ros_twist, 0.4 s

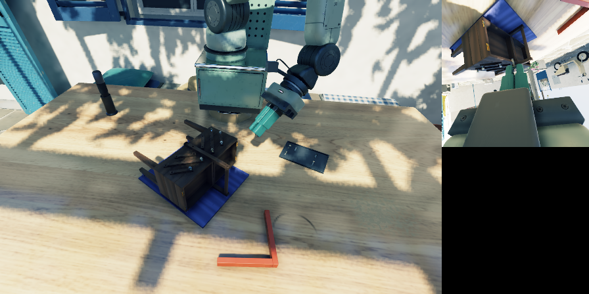R 364 99 175, 44 -57 -69, 83 55 8, 6. Camera 816 61 502, -74 -9 -66, -14 99 1

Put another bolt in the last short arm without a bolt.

twist: {linear: {x: 0.082, y: -0.208, z: 0.016}, angular: {x: -0.66, y: -0.25, z: -0.59}}
gripper: {position: 0.000}
